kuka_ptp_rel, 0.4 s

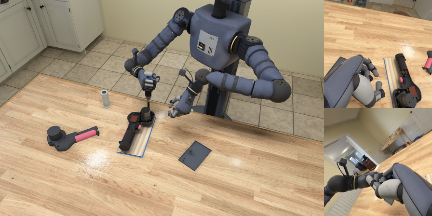R joints 41 22 -33 96 107 -52 31, 508 47 263, -50 86 -7, 86 50 8, 0, tips 35 65 102, 20 40 67, 5 37 69, -9 30 65, -21 29 64. L joints 91 56 -92 122 54 -66 135, 555 148 186, 27 -65 -71, -72 -63 29, 4, tips 18 -33 106, 18 -61 108, 6 -43 74, -10 -40 66, -21 -39 60. Torso joints 607. Base. Camera 1151 725 1016, -49 -52 -70, -73 69 0

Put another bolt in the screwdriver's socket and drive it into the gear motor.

R: PTP_REL {A1 0.20, A2 -0.39, A3 0.01, A4 -0.88, A5 0.14, A6 -0.26, A7 -0.55}
R: SET_middle({middle_x 0.8, middle_y 0.0, middle_z -1.0})
L: PTP_REL {A1 -0.01, A2 -0.01, A3 -0.01, A4 -0.07, A5 0.02, A6 0.04, A7 -0.04}
L: GRIP(4.1)
